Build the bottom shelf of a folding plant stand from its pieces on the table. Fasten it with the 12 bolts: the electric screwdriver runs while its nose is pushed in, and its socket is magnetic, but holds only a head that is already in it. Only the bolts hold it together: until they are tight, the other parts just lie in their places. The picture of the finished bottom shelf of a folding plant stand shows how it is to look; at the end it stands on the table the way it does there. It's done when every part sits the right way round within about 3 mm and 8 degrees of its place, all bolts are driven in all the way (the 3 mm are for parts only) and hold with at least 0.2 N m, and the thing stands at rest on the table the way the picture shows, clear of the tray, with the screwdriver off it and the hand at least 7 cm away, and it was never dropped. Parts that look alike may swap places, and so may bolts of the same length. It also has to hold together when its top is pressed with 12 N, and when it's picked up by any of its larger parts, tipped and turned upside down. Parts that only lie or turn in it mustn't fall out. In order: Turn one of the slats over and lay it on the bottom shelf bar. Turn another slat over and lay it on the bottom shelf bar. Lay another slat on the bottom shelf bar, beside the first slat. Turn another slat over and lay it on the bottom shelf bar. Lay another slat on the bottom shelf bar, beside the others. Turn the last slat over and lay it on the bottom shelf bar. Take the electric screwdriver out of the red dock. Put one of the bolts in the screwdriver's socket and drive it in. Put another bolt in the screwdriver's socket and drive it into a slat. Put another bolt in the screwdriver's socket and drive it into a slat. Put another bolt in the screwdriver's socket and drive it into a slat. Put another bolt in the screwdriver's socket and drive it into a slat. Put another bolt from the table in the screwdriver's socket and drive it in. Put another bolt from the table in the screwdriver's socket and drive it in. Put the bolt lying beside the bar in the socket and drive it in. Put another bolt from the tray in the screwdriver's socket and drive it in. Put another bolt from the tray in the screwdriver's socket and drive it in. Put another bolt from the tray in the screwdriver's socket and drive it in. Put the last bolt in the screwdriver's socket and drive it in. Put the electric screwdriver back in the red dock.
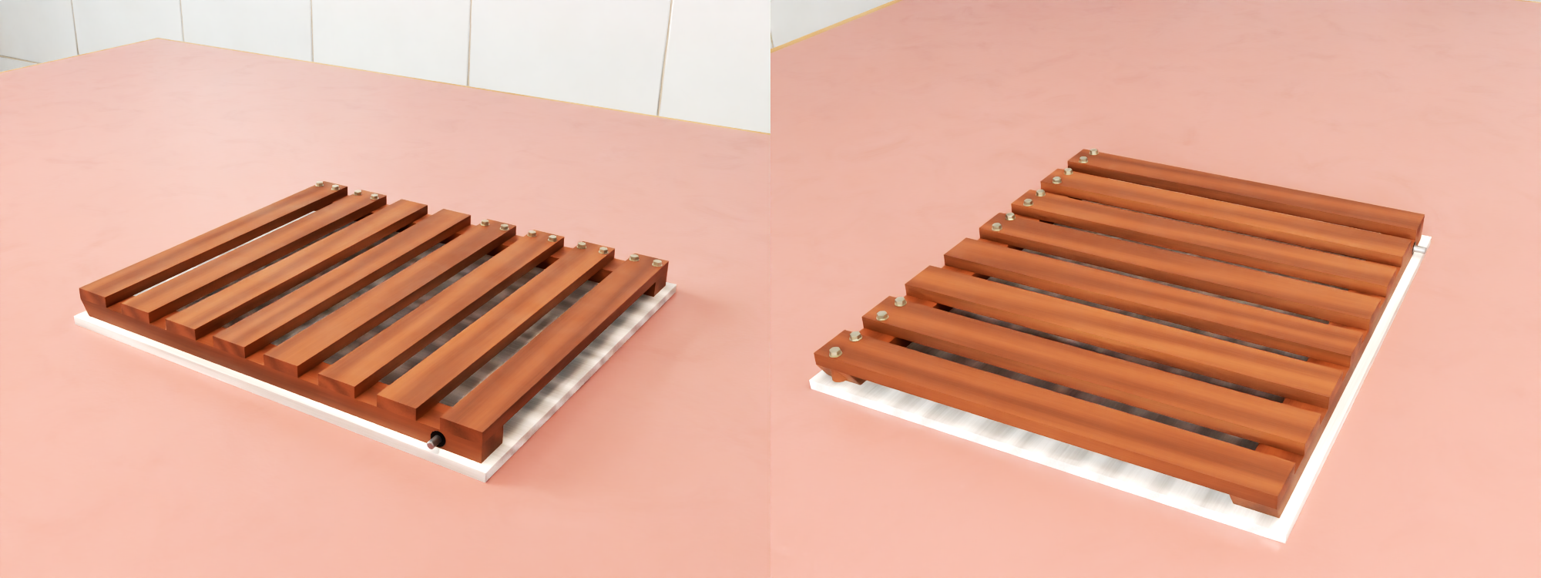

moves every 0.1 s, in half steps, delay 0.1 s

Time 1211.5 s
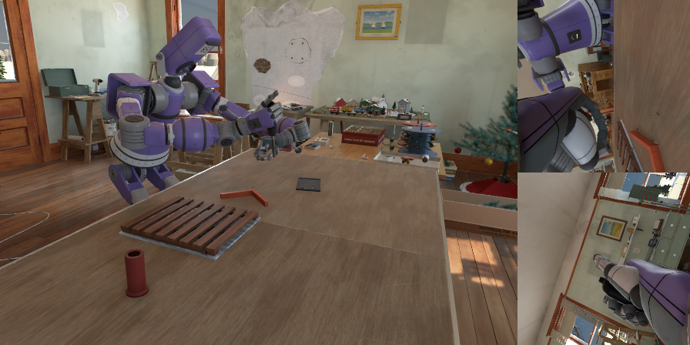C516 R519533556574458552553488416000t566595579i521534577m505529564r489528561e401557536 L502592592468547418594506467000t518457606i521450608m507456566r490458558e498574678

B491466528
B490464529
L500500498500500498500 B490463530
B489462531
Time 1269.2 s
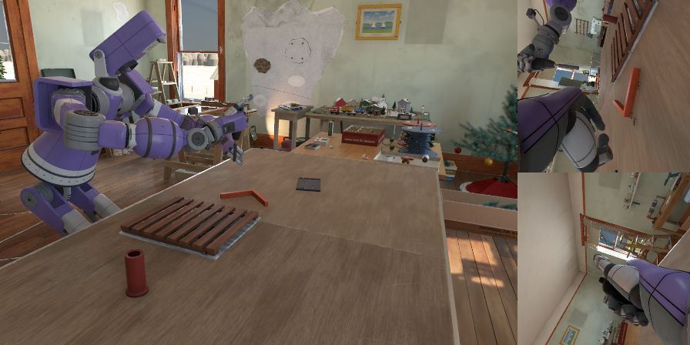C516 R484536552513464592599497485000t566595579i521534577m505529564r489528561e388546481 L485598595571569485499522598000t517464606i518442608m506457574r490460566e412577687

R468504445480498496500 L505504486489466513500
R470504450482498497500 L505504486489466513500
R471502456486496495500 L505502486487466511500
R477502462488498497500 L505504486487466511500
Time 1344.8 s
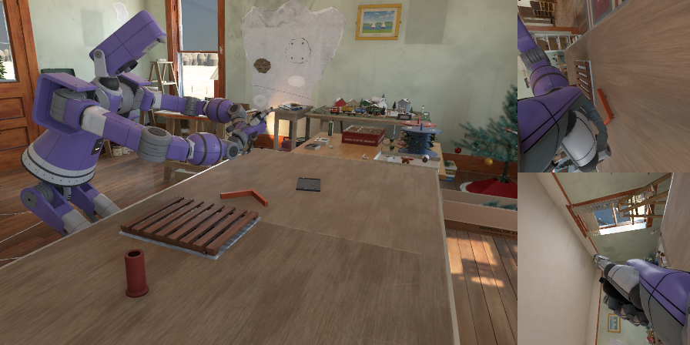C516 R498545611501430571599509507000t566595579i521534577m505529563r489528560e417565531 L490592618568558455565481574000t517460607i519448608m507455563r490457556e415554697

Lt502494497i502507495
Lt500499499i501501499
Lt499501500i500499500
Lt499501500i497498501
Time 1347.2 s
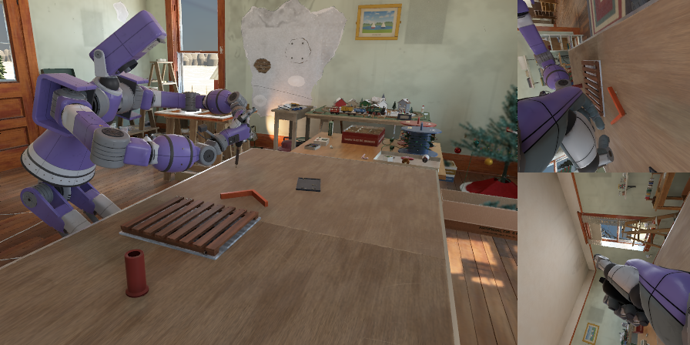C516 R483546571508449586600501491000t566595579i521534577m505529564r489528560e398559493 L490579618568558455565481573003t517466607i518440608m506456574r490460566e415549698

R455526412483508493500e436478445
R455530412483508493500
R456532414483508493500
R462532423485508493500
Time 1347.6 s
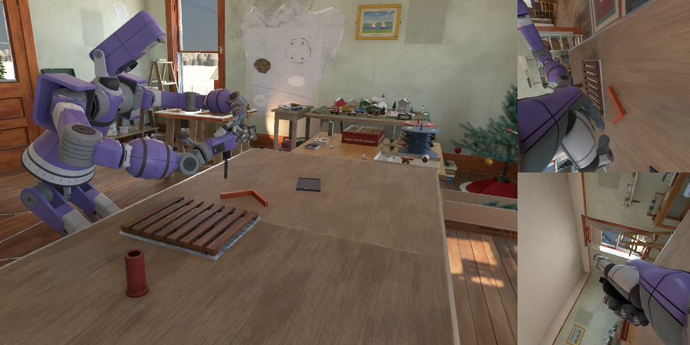C516 R474552552512460591599494485000t566595579i521534577m505529563r489528560e384555481 L490579618568558455565481574003t517466607i518440608m506456574r490460566e415549697

R471532438486506495500
R481538460
R491540481496500498500
R498536494e508508505 L500500502
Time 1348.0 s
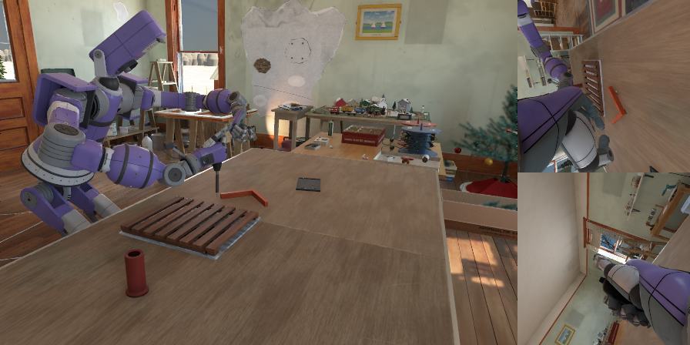C516 R468560541514467593598490482000t566595579i521534577m505529563r489528560e375554476 L490579618568558455565481574003t517466607i518440608m506456574r490460566e415549697

R500526500
R500512500
hold
hold
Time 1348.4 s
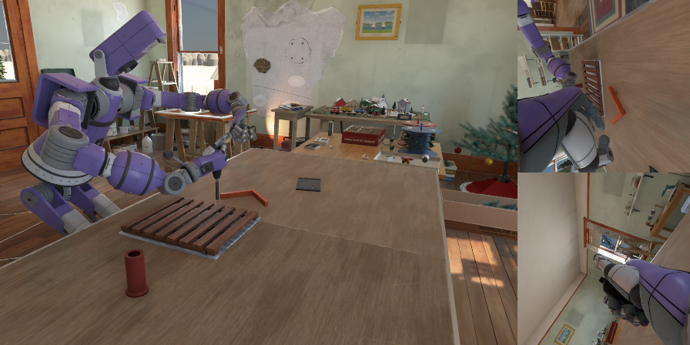C516 R468565540514467593598489482000t566595579i521534577m505529563r489528560e376556477 L490579618568558455565481574003t517466607i518440608m506456574r490460566e415549698

hold
hold
hold
hold
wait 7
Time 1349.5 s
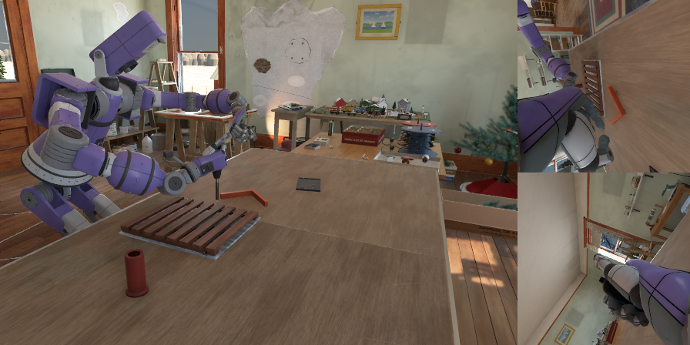C516 R468565540514467593598489482000t566595579i521534577m505529563r489528560e376556477 L490579618568558455565481574003t517466607i518440608m506456574r490460566e415549697

hold
hold
hold
hold
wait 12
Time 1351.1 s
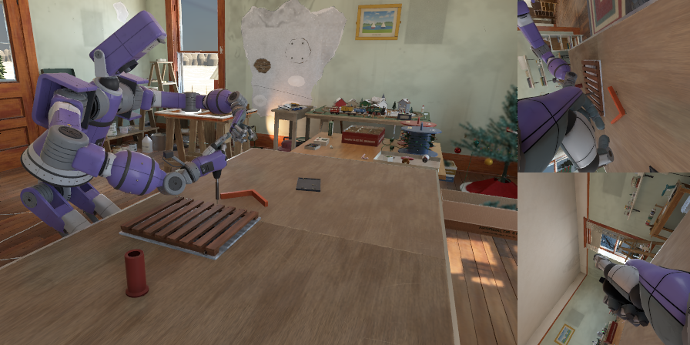C516 R468565540514467593598489482000t566595579i521534577m505529563r489528560e376556477 L490579618568558455565481574003t517466607i518440608m506456574r490460566e415549697

hold
hold
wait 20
R500500500498502500500
R500502500498506500500
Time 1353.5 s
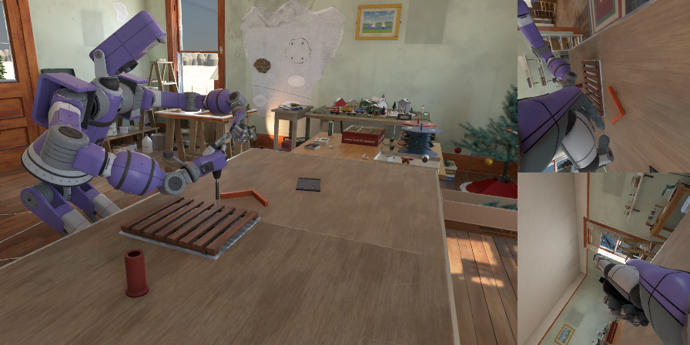C516 R468565540514467593598489482000t566595579i521534577m505529563r489528560e376556477 L490579618568558455565481574003t517466607i518440608m506456574r490460566e415549697

R500504500
R500502500498500500500
R500502500
R498502500500496500500
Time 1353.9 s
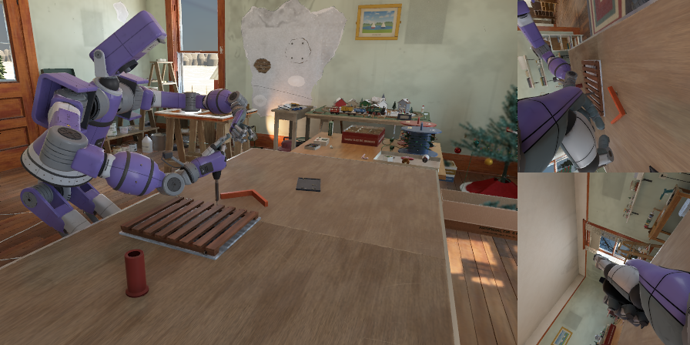C516 R469566540516467593597489479000t566595579i521534577m505529563r489528560e376557476 L490579618568558455565481574003t517466607i518440608m506456574r490460566e415549697

hold
R500500502498496500500
hold
R500500500
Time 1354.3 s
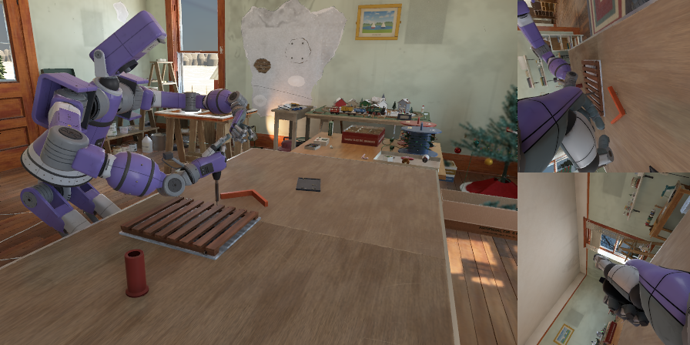C516 R468566540514467594598489482000t566595579i521534577m505529563r489528560e376557477 L490579618568558455565481574003t517466607i518440608m506456574r490460566e415549697

hold
hold
R500500500
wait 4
R500500500
hold
hold
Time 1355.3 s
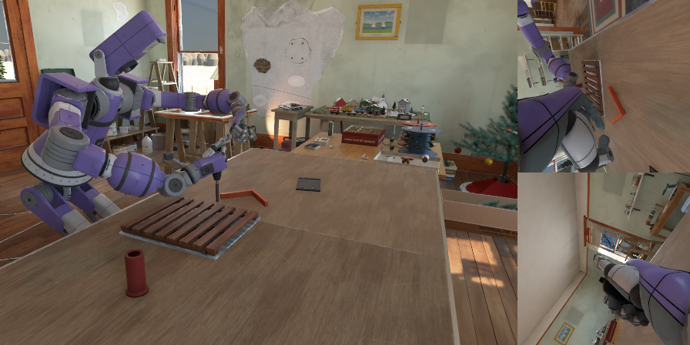C516 R468567540513468594598489483000t566595579i521534577m505529564r489528560e376557477 L490579618568558455565481574003t517466607i518440608m506456574r490460566e415549697

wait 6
R500502500
R500506500
R500510500
R500512500
R498512500
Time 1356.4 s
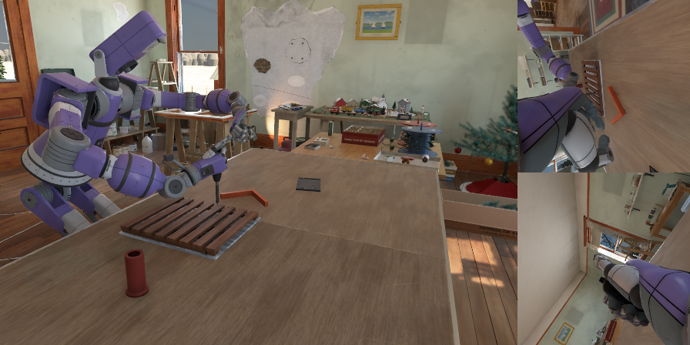C516 R468568540513467594598489483000t566595579i521534577m505529564r489528560e377557477 L490579618568558455565481574003t517466607i518440608m506456574r490460566e415549697

R498512500
R500516500
R500518500
R500516498
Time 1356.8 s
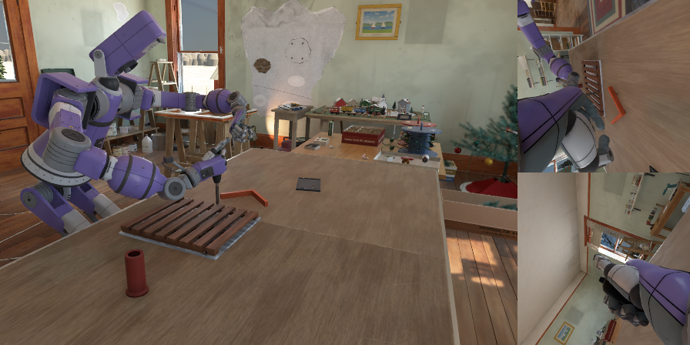C516 R468569540513468594598488483000t566595579i521534577m505529564r489528560e377558478 L490579618568558455565481574003t517466607i518440608m506456574r490460566e415549697

R500514498
hold
R502514498
hold
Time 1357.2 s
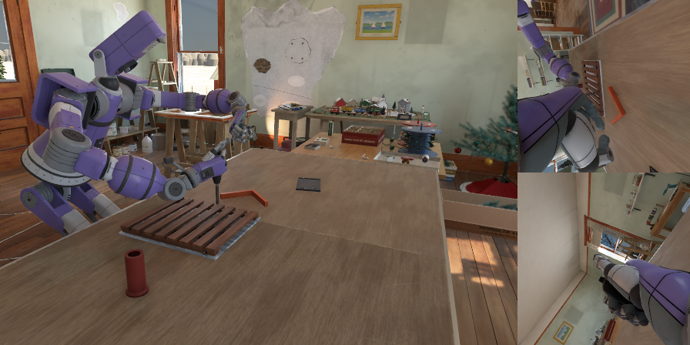C516 R468570540513469594598488483000t566595579i521534577m506529564r489528560e377558478 L490579619568558455565481574003t517466607i518440608m506456574r490460566e415549697

R500514498
hold
R500514498
hold
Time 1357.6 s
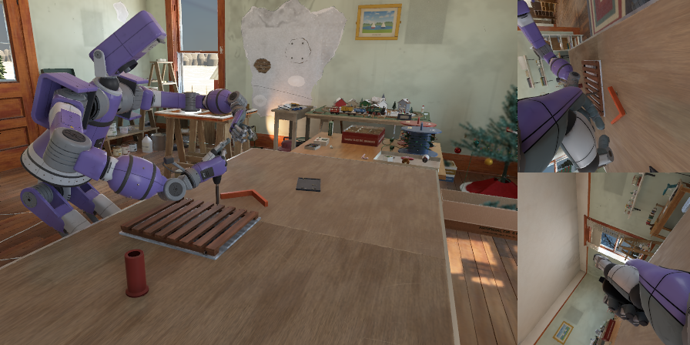C516 R468570540513469594598488483000t566595579i521534577m506529564r489528560e377558478 L490579619568558455565481574003t517466607i518440608m506456574r490460566e415549697

hold
hold
R502514498
hold
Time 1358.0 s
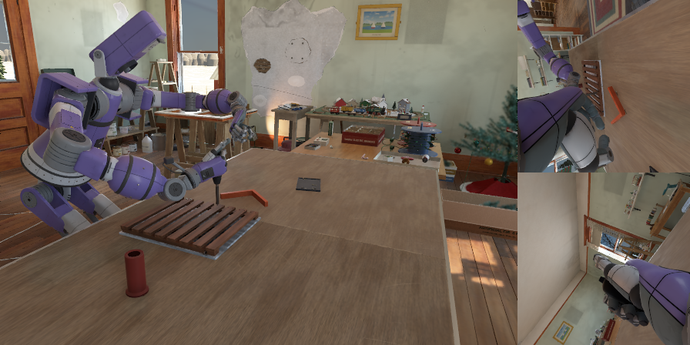C516 R468570540513469594598488483000t566595579i521534577m506529564r489528560e377558478 L490579619568558455565481574003t517466607i518440608m506456574r490460566e415549697

R500514498
R500514496
hold
hold
